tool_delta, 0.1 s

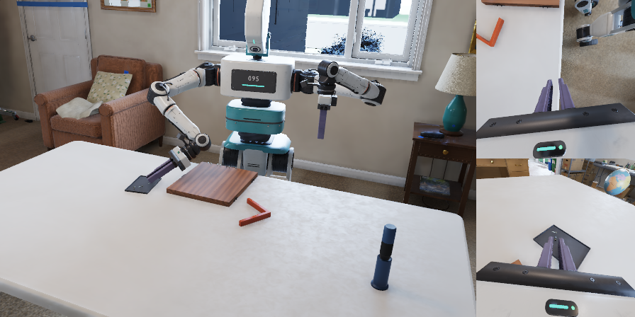R -331 730 1575, -80 50 -33, -38 0 92, 14. L 342 532 1599, 0 100 0, 21 0 98, 16. Base. Camera 767, 1 37 93, 100 -3 0

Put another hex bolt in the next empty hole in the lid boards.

R505499519501501499500 B500500500
